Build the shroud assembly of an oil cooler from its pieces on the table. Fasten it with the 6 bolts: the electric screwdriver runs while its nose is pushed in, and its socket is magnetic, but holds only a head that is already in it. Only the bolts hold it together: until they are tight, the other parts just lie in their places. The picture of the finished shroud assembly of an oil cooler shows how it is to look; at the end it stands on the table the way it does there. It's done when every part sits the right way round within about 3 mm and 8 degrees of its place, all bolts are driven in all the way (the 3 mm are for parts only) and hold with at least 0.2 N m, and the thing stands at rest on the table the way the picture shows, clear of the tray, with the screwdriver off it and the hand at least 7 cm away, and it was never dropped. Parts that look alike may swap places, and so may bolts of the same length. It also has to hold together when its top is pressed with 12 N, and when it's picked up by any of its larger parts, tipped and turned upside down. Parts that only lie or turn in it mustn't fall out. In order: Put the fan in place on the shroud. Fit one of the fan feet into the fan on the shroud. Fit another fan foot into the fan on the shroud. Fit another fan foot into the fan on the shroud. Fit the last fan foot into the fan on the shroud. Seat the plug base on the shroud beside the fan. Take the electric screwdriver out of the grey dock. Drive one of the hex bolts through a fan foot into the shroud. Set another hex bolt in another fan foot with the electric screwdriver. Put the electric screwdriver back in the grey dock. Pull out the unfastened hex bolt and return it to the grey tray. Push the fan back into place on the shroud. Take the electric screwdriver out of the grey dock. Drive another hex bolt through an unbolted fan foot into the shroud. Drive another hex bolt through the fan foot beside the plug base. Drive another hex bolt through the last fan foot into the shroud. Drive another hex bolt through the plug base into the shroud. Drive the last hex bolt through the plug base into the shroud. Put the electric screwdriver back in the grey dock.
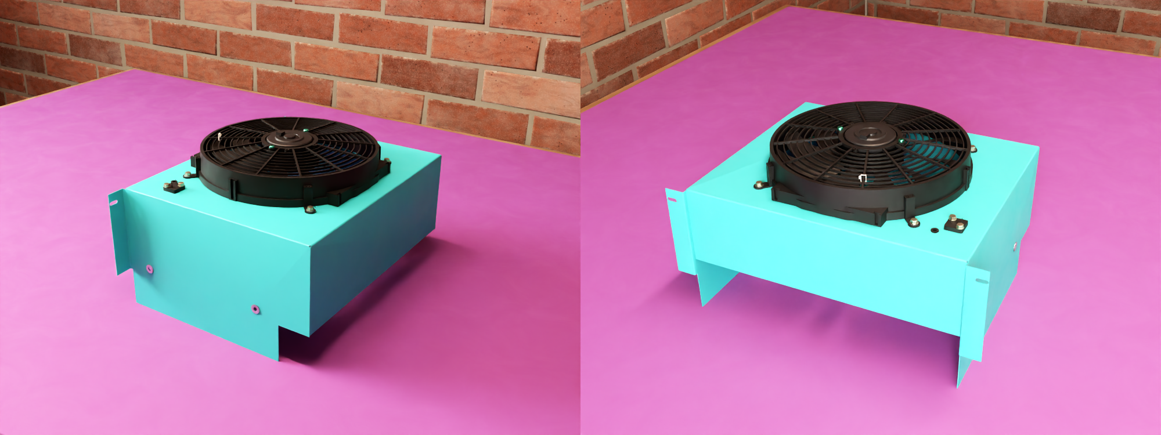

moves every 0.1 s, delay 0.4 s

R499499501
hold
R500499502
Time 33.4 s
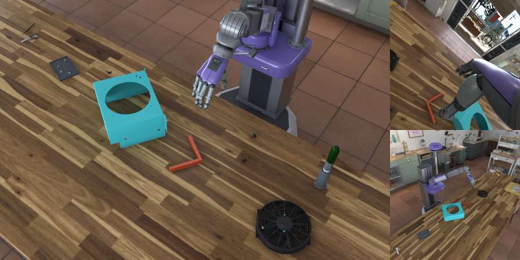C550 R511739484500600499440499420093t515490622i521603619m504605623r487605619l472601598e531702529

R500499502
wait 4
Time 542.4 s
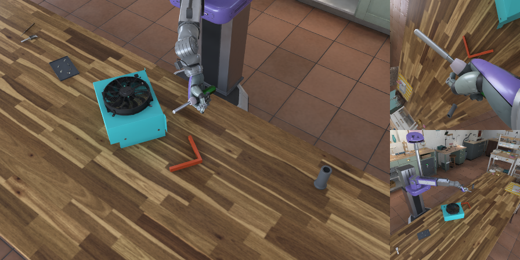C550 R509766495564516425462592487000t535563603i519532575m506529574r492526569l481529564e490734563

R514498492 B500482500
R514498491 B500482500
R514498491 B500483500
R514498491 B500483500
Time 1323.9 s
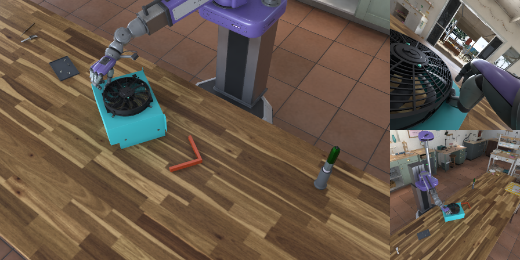C550 R402798551481590462449457425006t518530609i518564605m506536587r492532578l482533571e443759607

hold
hold
hold
hold
hold
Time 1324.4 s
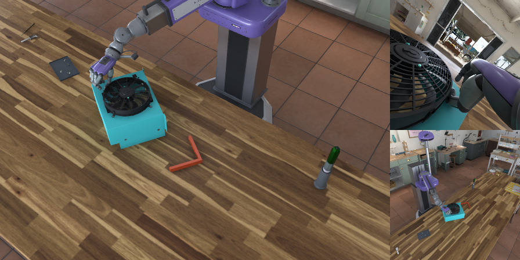C550 R402798551481590462449457425006t519530609i518564605m506536587r492532578l482533571e443759607

Rt499510485
hold
hold
hold
Rt499511485
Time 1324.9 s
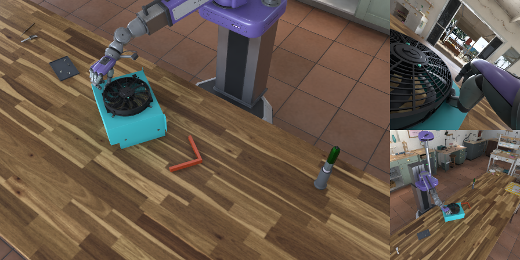C550 R402798551481590462449458425006t519530609i518564605m506536587r492532578l482533571e443759607

hold
hold
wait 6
Rt499511484
hold
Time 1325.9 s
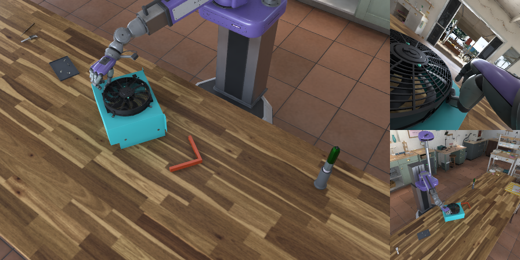C550 R402798551481590462449458425006t519530609i518564605m506536587r492532578l482533571e443759607

hold
hold
Rt499511484
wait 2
R500499498497500501500
R500500497499501500500
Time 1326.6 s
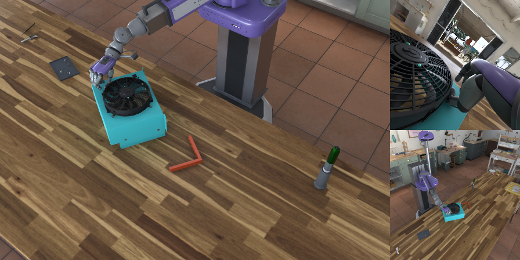C550 R402798552481590462450458425005t519530608i518564605m506536587r492532578l482533571e443759607

R499500497500501499500
R499500498500500499500
R500500500501500499500t499499501
R501500501502500499500t499493508
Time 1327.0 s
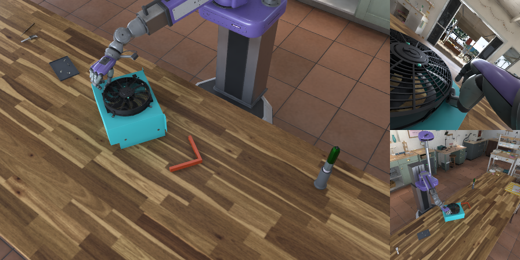C550 R402798552482591462449459424005t519530608i518564605m506536587r492532578l482533571e443759606

Rt500492509
R500499500
Rt500497503
Rt500498502
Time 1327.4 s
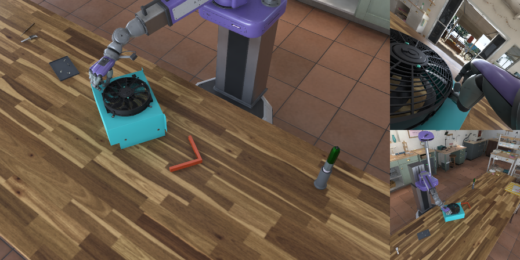C550 R402798551484592465448462424000t518539596i518564605m506536587r492532578l482533571e442758605

R500500501t500498502
hold
Rt500498501
hold
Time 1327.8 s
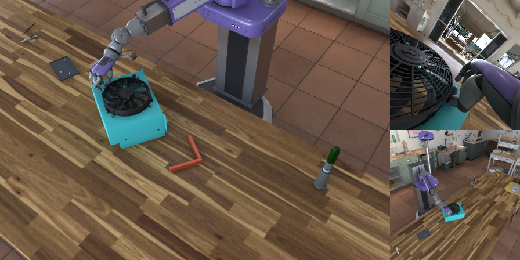C550 R402798551484592465448462423003t518533603i518564605m506536587r492532578l482533571e442758605

hold
R500500501500502500500t500497501
R499500501500505500500
R499500502499507500500
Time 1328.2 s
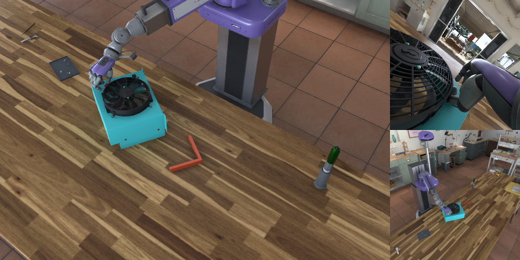C550 R402798551484592466448462423003t518532604i518564605m506536587r492532578l482533571e442758605

R499500502499507500500
R499500502500507500500
R499500501500506501500t499498500
R500500501
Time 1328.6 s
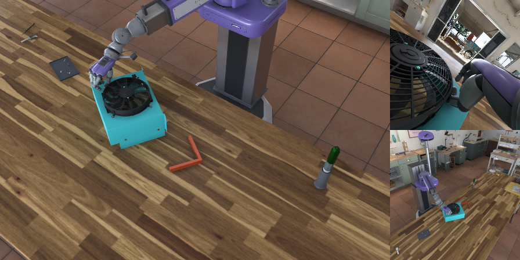C550 R401798551483593466445463426004t518532604i518564605m506536587r492532578l482533571e443758604

hold
R500501501500499500500
R501501500500496500500
R502501499500493500500
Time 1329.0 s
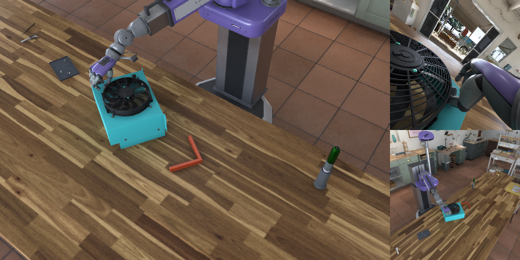C550 R401798552479592468438462431004t517531604i518564605m506536587r492532578l482533571e446758603

R502501499499491500500
R502500499499491500500
R502500499499491500500
R501501499500493500500
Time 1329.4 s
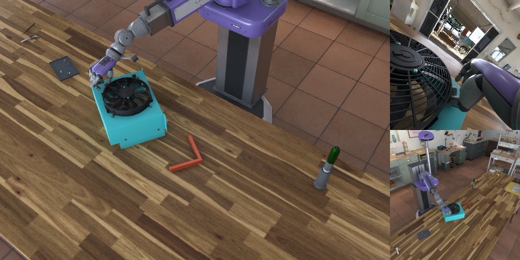C550 R401798551481593468441463429004t517532604i518564605m506536587r492532578l482533571e444758604

R501501499500496500500
R501500500499498500500
hold
R499501501499501500500
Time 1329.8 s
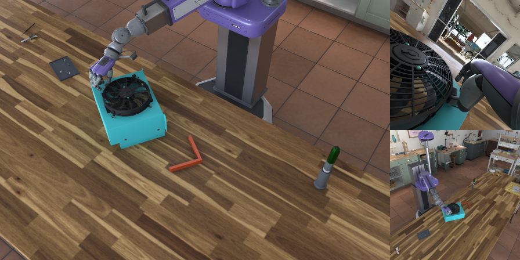C550 R402798551485593465450463422004t517532604i518564605m506536587r492532578l482533571e441758605

R499501501500504500500
R499500501500504501500
hold
hold
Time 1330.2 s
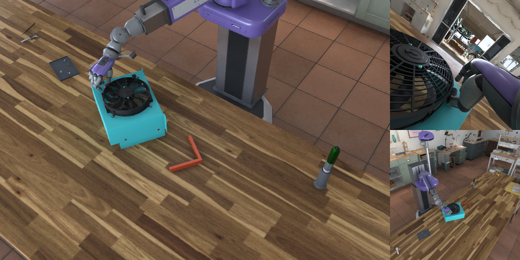C550 R402798551486593465451463421004t517531604i518564605m506536587r492532578l482533571e441758605

Rt500498500
hold
Rt500499500
hold
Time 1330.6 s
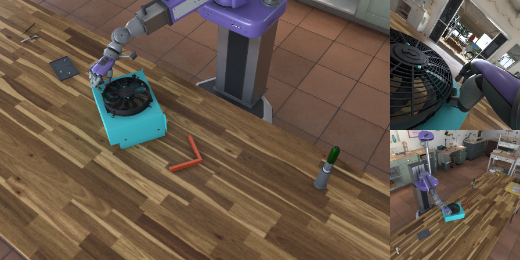C550 R402798551484593466448463423004t517531604i518564605m506536587r492532578l482533571e442758605

hold
hold
hold
hold
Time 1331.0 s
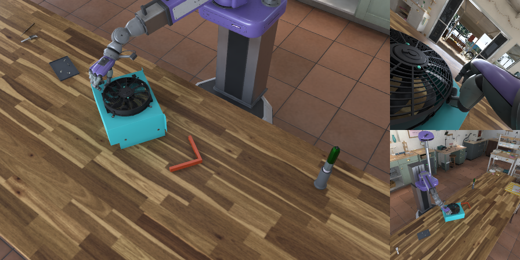C550 R402798551484593466448462423004t517531603i518564605m506536587r492532578l482533571e442758605

Rt500499500
hold
hold
Rt500499499
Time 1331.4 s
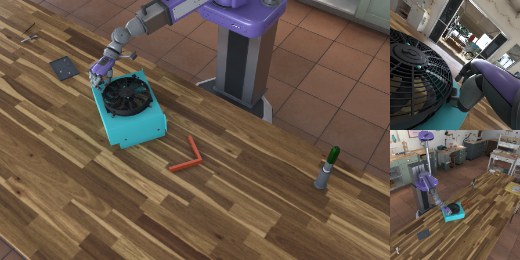C550 R402798551484593466448462423004t517531603i518564605m506536587r492532578l482533571e442758605

hold
hold
hold
hold
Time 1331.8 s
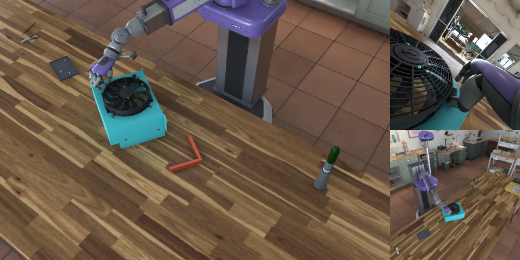C550 R402798551484593466448462423004t517531603i518564605m506536587r492532578l482533571e442758605

hold
hold
hold
hold
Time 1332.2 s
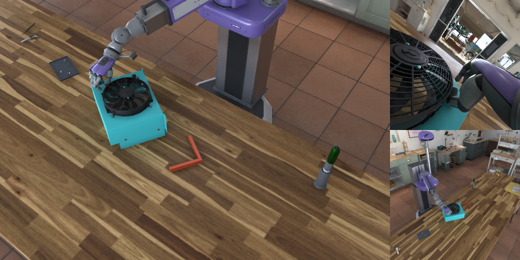C550 R402798551484593466448462423004t517531602i518564605m506536587r492532578l482533571e442758605

hold
Rt501498501
hold
hold
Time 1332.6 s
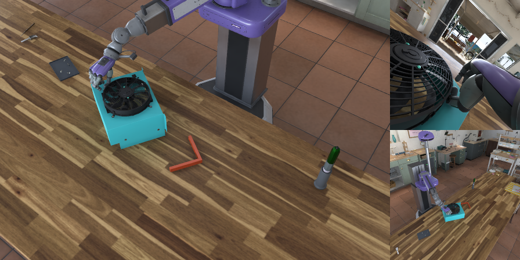C550 R402798551484593466448462423004t517531602i518564605m506536587r492532578l482533571e442758605

hold
hold
Rt500498500
hold
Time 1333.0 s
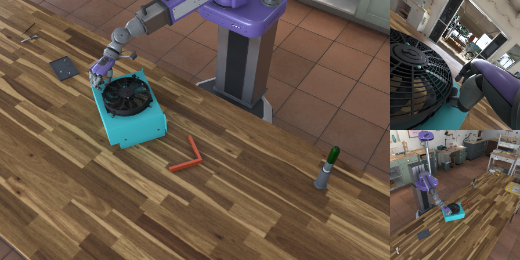C550 R402798551484593466448462423004t517531602i518564605m506536587r492532578l482533571e442758605

Rt500497501
hold
hold
hold
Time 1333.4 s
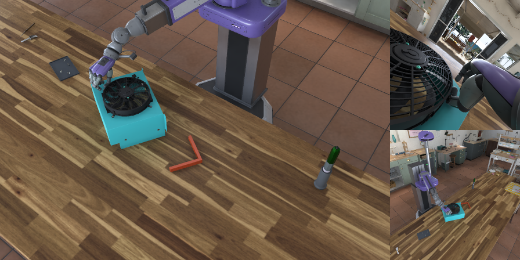C550 R402798551484593466448462423004t517531601i518564605m506536587r492532578l482533571e442758605

Rt500495501i500502500
R500500501t500494502
R501498502t500494502
R501498502501501499500
R500498503503501497500t500496501
R500498503506500495500
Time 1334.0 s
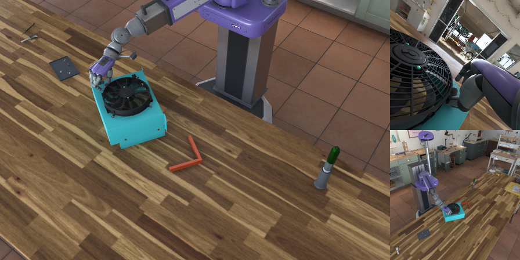C550 R402798551484593466448463423007t518529602i518565605m506536587r492532578l482533571e442757605

R499497505510499494500t500503500
R500498506512500492500t500504500
R500498506513500491500t500504500
R500498506512500492500
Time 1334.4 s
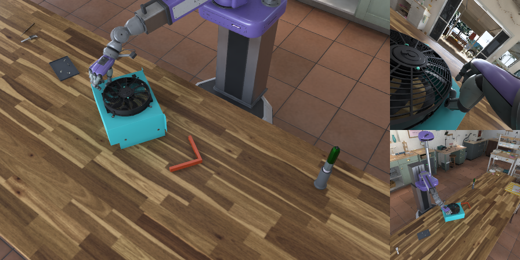C550 R402798552488595470446468422012t518524604i518566605m506536587r492532578l482533571e441755604

R499497505509500495500
R500498503506500497500
hold
R500499501
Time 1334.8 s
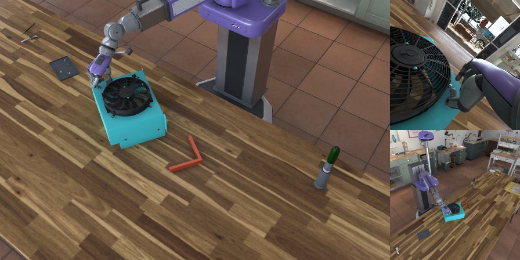C550 R402797555499599487444489418008t518528604i518566605m506536587r492532578l482533571e436748600

hold
hold
hold
hold
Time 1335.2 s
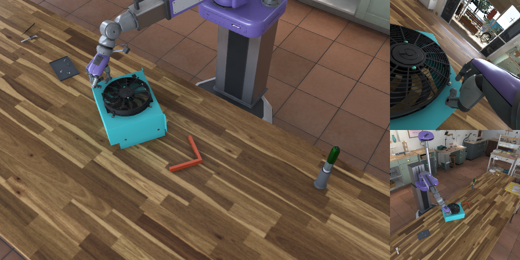C550 R402797556502600492444495417008t518529604i518566605m506536587r492532578l482533571e435747598

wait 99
R500493500
R500484500
R501477501
R501475501
R500476501
R500479501
R500486501
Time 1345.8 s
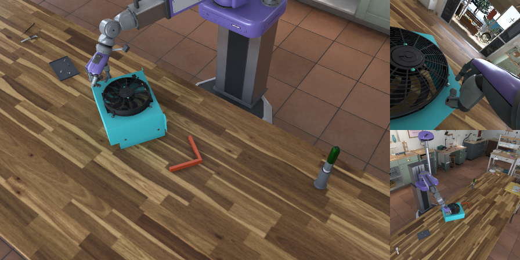C550 R402793555502600492444494417008t518529604i518566605m506536587r492532578l482533571e435742598

hold
hold
hold
hold
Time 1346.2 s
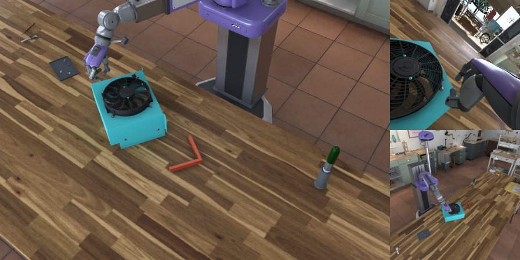C550 R402784556502600492444494417008t518529604i518566605m506536587r492532578l482533571e435735599

hold
B500497500
B501491500
B501483500
B502475500
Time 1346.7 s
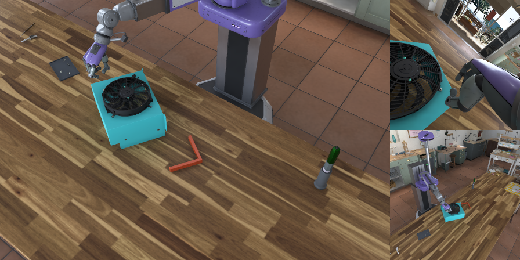C550 R402783556502600492444495417008t518529604i518566605m506536587r492532578l482533571e435735599

B503467500
B503460500
B503453500
B504448500
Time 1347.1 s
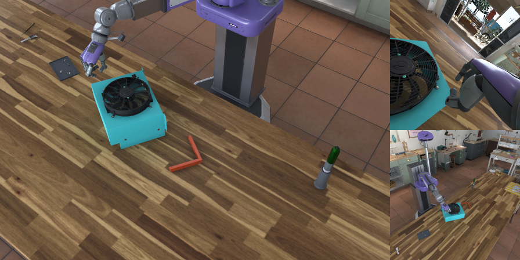C550 R397783559502600492444494417008t518529604i518566605m506536587r492532578l482533571e429735602

B505442500
B505438499
B505434499
B505431500
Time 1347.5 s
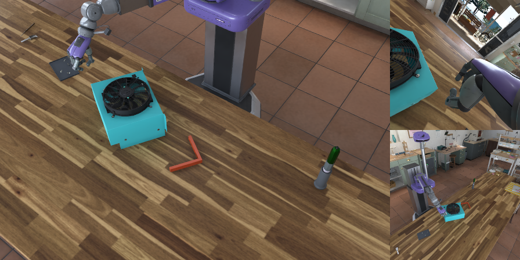C550 R380783570502600492444494417008t518529604i518566605m506536587r492532578l482533571e412735613

B505431500
B505430500
B505429500
B505430500
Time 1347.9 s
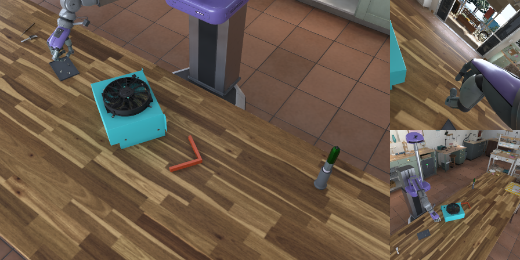C550 R355784585502600492444495417008t518529604i518566605m506536587r492532578l482533571e388735628

B505434500
B505437500
B505440500
B504444500
